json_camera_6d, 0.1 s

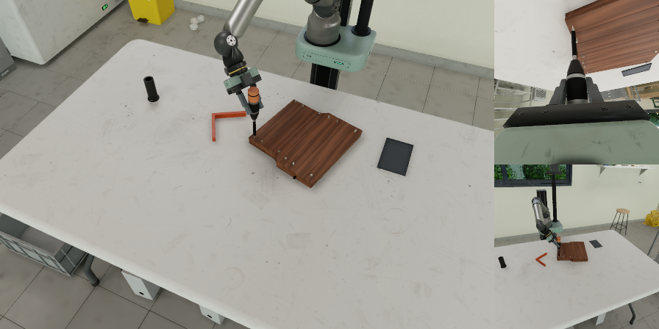R 24 -187 1332, 41 89 22, 82 -46 34, 36. Base. Camera 1849, -3 -63 -77
{"arm": {"position": [0.024, -0.187, 1.332], "rotation": [-0.402, -0.043, 0.915, 0.820, -0.462, 0.338], "gripper": 0.036}, "base": [0.000, 0.000, 0.000]}

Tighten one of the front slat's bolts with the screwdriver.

{"arm": {"position": [0.024, -0.185, 1.336], "rotation": [-0.401, -0.042, 0.915, 0.820, -0.461, 0.338], "gripper": 0.026}, "base": [0.000, 0.000, 0.000]}
